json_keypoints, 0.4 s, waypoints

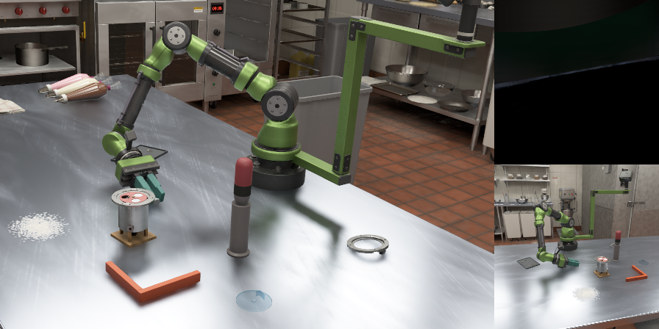R 360 -4 24, 0 95 -32, -100 0 0, 17. Camera 1037 1230 657, -57 -74 -36, -81 59 6
{"arm": {"points": [359.7, -117.7, 62.7, 377.9, -4.0, 24.3, 341.2, -4.1, 24.2]}}

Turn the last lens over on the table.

{"arm": {"points": [359.7, -117.7, 62.8, 383.4, -4.0, 24.3, 335.6, -4.1, 24.2]}}
